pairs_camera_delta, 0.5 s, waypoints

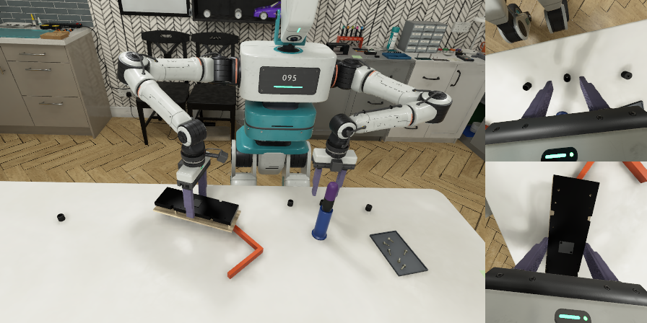R -145 135 910, -4 82 57, -30 54 -79, 80. L 286 106 999, -4 81 58, 100 5 -1, 62. Base. Camera 718, 4 -81 -58

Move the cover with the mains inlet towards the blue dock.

R: position x=+99 y=-37 z=+57 rotation rx=+1.2 ry=-12.3 rz=-9.5 grip=-10 | L: position x=+0 y=+0 z=+0 rotation rx=-0.1 ry=-0.1 rz=+0.0 | base forward=+0 left=+0 turn_left=+0.0
